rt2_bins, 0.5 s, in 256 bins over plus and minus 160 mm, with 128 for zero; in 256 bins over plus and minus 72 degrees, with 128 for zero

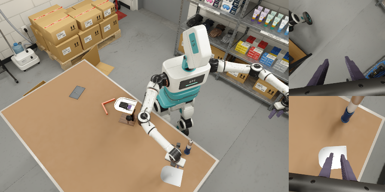R 566 -306 132, -3 16 -99, 76 64 8, 26. L 535 541 238, 0 0 -100, 17 99 0, 58. Base. Camera 978 -709 1615, -57 23 -79, 37 93 0

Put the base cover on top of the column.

0 153 116 75 114 127 146 204 128 128 128 128 128 128 140 128 128 128
